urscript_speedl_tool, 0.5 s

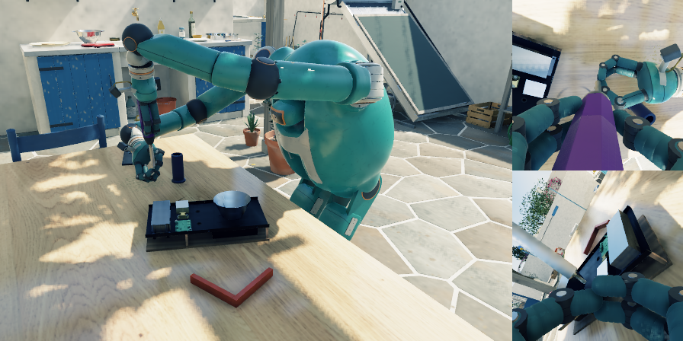R -284 479 1089, 51 22 -83, -56 82 -13, 0, tips 0 -5 128, 12 4 129, -12 4 130. L -283 325 1048, -5 97 25, -48 -24 84, 22, tips 0 19 145, 12 -21 146, -12 -19 146. Base. Camera 590, 1 39 92, 100 -1 0

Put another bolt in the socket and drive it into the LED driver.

speedl(in_tool([0.000, 0.001, 0.000, 0.00, 0.00, 0.00]), a=5) # right
rq_move(255) # right
set_thumb([0.000, 0.000, 0.000]) # right
set_index([0.000, -0.002, 0.001]) # right
set_middle([0.000, -0.003, -0.001]) # right
speedl(in_tool([-0.007, -0.001, -0.009, 0.00, 0.00, 0.00]), a=5) # left
rq_move(241) # left
set_thumb([0.000, 0.000, 0.000]) # left
set_index([0.000, 0.000, 0.000]) # left
set_middle([0.000, 0.000, 0.000]) # left
set_base([0.000, 0.000, 0.000])
